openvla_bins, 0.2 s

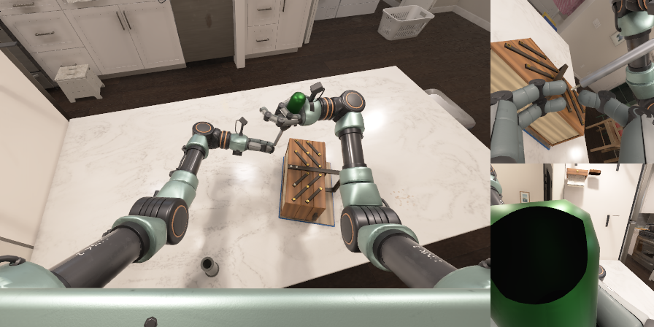R 45 -128 538, -98 10 -19, -17 -88 43, 0, tips 0 6 137, 12 -31 60, -12 -31 61. L 95 -48 706, 98 17 7, 5 16 -99, 13, tips 0 16 129, 12 -15 130, -12 -14 131. Base. Head 0 56. Camera 785, 0 -56 -83

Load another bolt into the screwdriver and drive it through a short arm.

128 127 127 128 128 128 0 128 128 128 128 128 128 128 128 128 127 129 129 128 128 128 27 128 128 128 128 128 128 128 128 128 128 128 128 128 128
